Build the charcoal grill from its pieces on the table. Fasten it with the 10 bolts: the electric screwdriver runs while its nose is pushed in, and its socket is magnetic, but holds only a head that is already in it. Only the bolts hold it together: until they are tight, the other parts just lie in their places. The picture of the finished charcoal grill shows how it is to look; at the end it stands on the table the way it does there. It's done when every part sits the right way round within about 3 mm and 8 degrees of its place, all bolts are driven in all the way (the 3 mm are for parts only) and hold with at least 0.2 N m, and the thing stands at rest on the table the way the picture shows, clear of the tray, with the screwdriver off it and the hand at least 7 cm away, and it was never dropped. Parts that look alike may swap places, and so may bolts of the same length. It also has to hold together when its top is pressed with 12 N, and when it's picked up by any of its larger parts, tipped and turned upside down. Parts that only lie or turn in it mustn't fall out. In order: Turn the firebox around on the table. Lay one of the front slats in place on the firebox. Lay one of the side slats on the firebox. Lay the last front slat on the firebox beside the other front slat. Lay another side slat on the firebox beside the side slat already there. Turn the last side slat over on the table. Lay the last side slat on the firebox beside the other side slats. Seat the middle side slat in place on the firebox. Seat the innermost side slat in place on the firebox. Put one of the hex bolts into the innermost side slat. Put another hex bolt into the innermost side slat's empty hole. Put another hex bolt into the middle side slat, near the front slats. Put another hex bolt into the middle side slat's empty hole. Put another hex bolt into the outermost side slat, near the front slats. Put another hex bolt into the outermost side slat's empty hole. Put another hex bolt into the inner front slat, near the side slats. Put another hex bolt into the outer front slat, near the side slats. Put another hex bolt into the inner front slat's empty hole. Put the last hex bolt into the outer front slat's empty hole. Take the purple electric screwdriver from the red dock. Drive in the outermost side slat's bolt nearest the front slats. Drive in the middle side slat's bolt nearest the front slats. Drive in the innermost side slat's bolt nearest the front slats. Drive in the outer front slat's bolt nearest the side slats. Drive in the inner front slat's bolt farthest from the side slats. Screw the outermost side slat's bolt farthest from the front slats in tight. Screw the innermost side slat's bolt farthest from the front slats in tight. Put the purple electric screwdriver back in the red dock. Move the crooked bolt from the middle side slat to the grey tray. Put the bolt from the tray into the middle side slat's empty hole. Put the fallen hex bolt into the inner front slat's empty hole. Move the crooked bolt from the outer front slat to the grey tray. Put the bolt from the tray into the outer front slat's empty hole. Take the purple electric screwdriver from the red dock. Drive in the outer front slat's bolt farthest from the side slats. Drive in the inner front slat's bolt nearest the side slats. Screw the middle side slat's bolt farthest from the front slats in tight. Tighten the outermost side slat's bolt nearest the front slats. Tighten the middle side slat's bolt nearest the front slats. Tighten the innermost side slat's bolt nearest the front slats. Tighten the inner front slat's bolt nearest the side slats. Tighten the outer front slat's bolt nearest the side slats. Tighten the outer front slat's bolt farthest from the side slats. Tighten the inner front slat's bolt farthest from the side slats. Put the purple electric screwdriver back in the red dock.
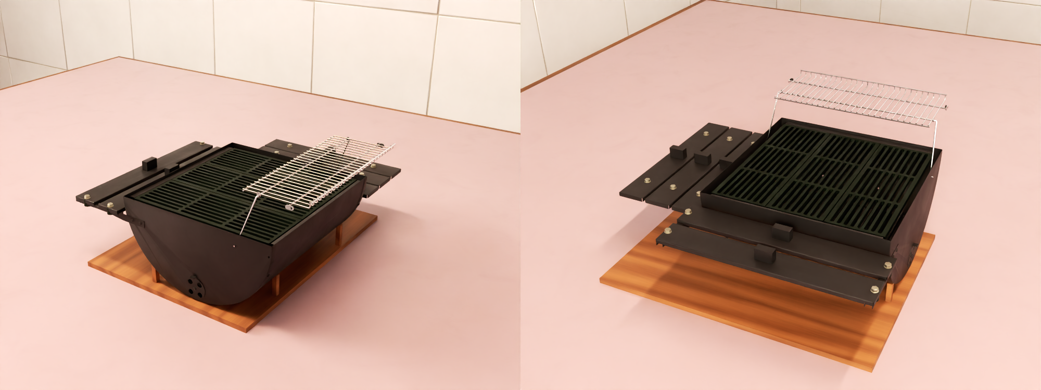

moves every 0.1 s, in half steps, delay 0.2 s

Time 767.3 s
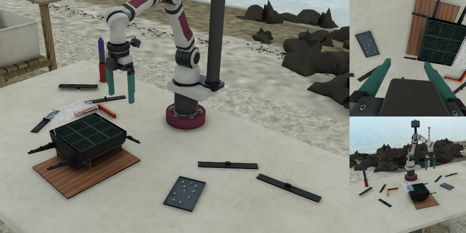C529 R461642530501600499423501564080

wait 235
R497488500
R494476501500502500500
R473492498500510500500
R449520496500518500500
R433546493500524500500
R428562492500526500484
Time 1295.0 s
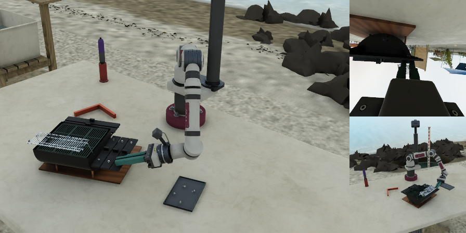C529 R456689511404527509491501400006

hold
hold
hold
hold
hold
hold
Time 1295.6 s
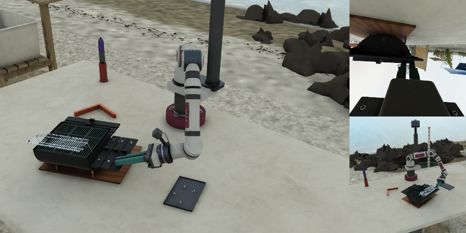C529 R456689511404527509491501400006

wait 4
R500500500500500500505
hold
R500500500500500500512
R500498500
R500496500
R500494500
hold
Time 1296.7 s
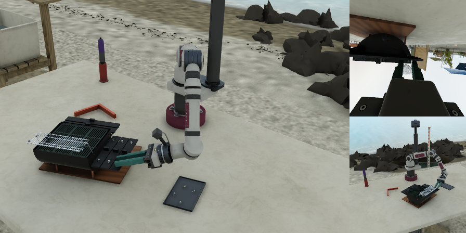C529 R456689511404527509491501400018

hold
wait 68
R506492499
R513480497501498498500
R536482494501496496500
R567494488499494494500
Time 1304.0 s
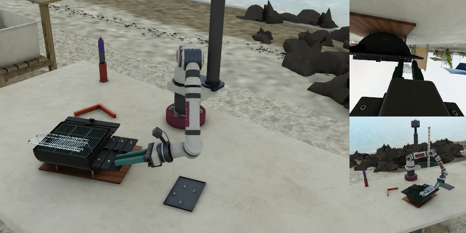C529 R456687511404527509491501400018

R589510483499494494500
R599518481499492492497
R602522481501490490500
R602524481501490490500
R602526481501492490497
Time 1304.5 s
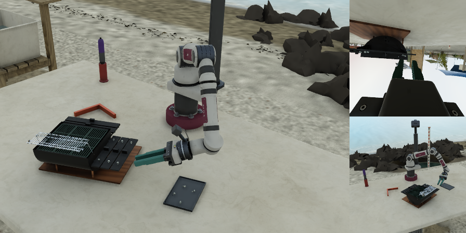C529 R474687508405531503497501400018

R602526481501492490500
R605526480499490492500
R605526480499490492500
R600530479501490490500
R592536480501492490500
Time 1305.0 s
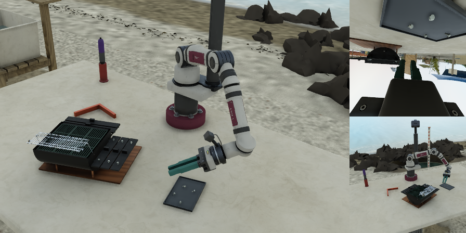C529 R504694503408539495506501400012

R568538484501494493503
R535536493
R513526497
R503514500498498499497
hold
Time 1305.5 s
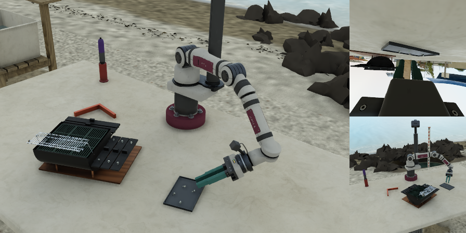C529 R521702500410544491511502401015

R500500500500500500497
R500498497500500500500
hold
R500500500
hold
